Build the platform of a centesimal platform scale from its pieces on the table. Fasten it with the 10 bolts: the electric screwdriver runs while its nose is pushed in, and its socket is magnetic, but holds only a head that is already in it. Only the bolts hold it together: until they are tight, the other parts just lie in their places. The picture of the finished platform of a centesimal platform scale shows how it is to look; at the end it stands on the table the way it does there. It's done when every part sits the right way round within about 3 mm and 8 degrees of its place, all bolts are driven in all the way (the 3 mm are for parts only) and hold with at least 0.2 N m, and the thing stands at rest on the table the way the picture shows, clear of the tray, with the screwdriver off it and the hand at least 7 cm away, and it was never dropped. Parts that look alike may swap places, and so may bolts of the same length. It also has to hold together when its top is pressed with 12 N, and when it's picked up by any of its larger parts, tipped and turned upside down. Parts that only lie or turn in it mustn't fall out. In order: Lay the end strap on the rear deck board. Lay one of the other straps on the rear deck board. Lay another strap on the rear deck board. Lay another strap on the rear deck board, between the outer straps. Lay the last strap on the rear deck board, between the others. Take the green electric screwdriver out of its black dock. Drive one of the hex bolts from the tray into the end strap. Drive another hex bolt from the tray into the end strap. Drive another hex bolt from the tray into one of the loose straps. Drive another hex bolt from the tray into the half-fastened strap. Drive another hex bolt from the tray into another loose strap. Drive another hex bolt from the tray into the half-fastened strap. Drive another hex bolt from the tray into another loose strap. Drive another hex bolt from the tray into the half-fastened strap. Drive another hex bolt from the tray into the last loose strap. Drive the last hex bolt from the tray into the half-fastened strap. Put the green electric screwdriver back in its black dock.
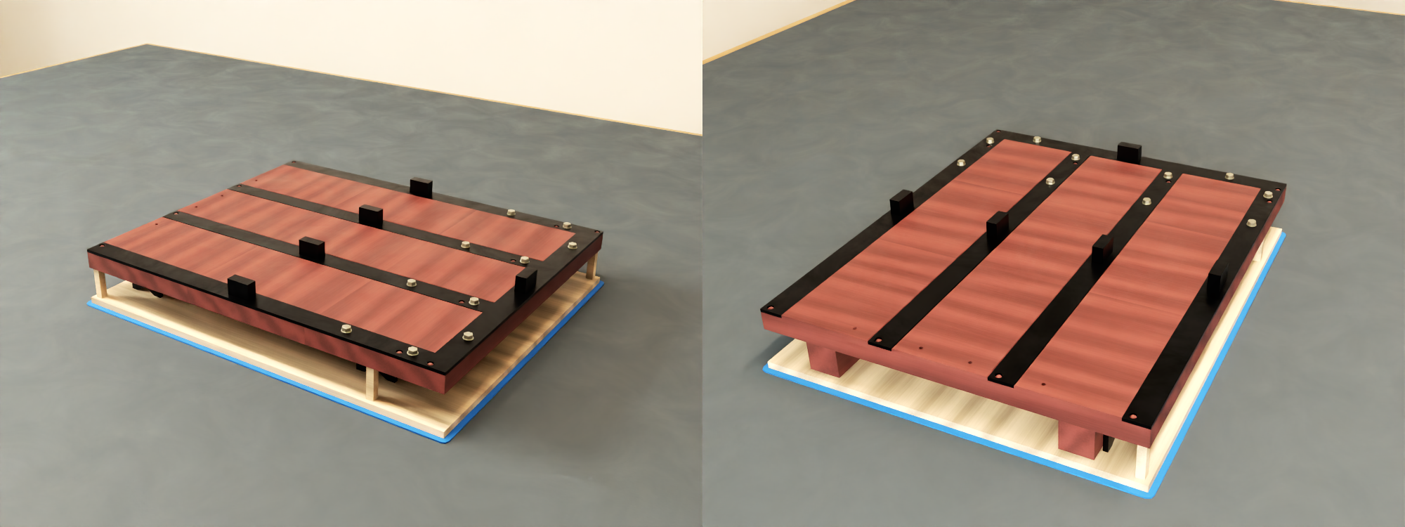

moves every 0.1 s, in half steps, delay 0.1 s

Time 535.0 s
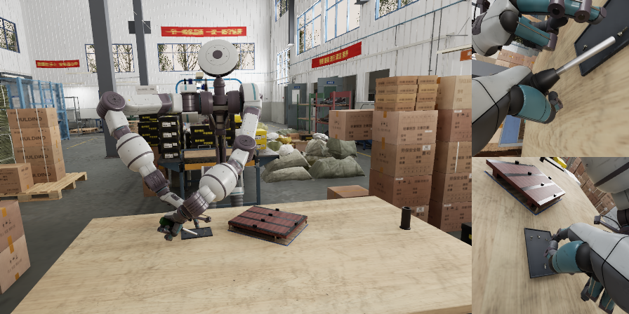C511 R427648582500600500593500463000t544595617i540636649m508550580e341504623 L411650550447581474555510417000t547424628i529450582m507450581e506564626

L500500500501500498500
hold
hold
hold
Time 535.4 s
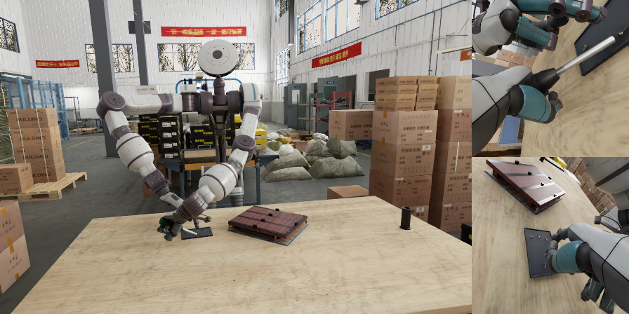C511 R427648582500600500593500463000t544595617i540636649m508550580e341504623 L411650550447581475555510417000t547424628i530450581m508450581e505564626

hold
hold
hold
Lm500492493
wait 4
Lm500493492
Li502493491
hold
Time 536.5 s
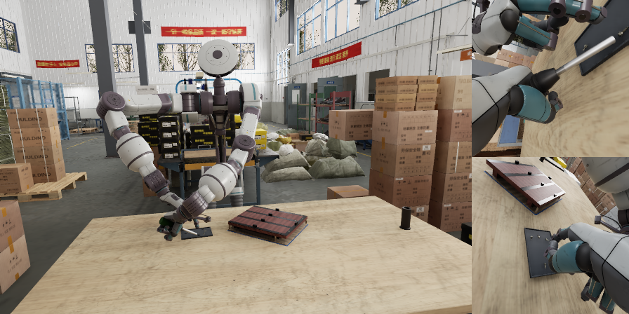C511 R427648582500600500593500463000t544595617i540636649m508550580e341504623 L411650550447581475555510417000t547424628i530450582m508450581e505564626

hold
hold
Li501493491
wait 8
Li500493491
hold
hold
hold
hold
hold
hold
Li501493491
hold
hold
hold
hold
hold
Li502493491
hold
R504500499 L502498501
R511502495 L505498503
R516508492 L507500502
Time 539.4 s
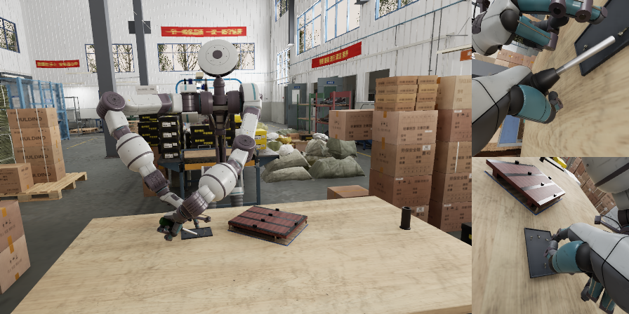C511 R427648582500600500593500463000t544595617i540636649m508550580e341504623 L411650550447581475555510417000t548424628i530450581m508450581e505564626

R520514491 L507500504
R520520491 L505500505
R514522492 L503498505i501493492
R510524497 L502498506
